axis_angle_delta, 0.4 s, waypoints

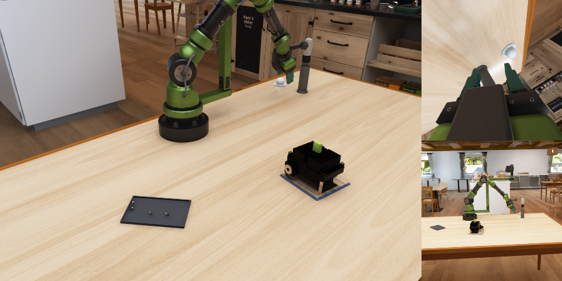R 7 529 83, -23 53 -82, -91 18 38, 56. Camera 875 -647 553, -66 58 -48, 66 75 0

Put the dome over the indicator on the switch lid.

position: -5.7 5.3 -1.3; rotation: 0.68 -0.47 0.55 26.4
